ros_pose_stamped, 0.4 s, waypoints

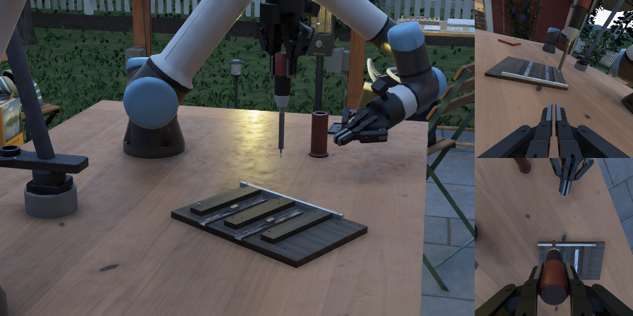R 420 185 1037, 0 0 -100, 87 -50 0, 31. L 533 316 860, -62 -73 -29, -79 55 28, 4. Camera 687 -1263 1324, -23 92 -31, 97 24 0
right_pose: {position: {x: 0.4196, y: 0.1849, z: 1.0366}, orientation: {x: -0.865, y: -0.502, z: 0.000, w: 0.002}}
right_gripper: {position: 0.0313}
left_pose: {position: {x: 0.5333, y: 0.3165, z: 0.8598}, orientation: {x: 0.444, y: -0.668, z: 0.169, w: 0.573}}
left_gripper: {position: 0.0040}

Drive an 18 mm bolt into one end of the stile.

right_pose: {position: {x: 0.3629, y: 0.1567, z: 1.0021}, orientation: {x: -0.865, y: -0.502, z: 0.002, w: 0.001}}
right_gripper: {position: 0.0100}
left_pose: {position: {x: 0.5631, y: 0.4087, z: 0.8553}, orientation: {x: 0.637, y: -0.598, z: 0.027, w: 0.486}}
left_gripper: {position: 0.0070}
